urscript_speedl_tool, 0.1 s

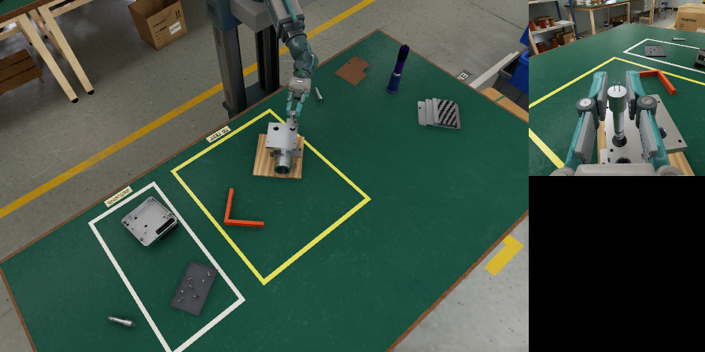R 51 979 897, -24 1 -97, -97 0 24, 18. Base. Camera 1185, -4 84 55, 100 5 0

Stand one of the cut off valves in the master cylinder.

speedl(in_tool([-0.074, -0.003, 0.000, 0.00, 0.00, 0.00]), a=5)
rq_move(255)
set_base([0.000, 0.000, 0.00])
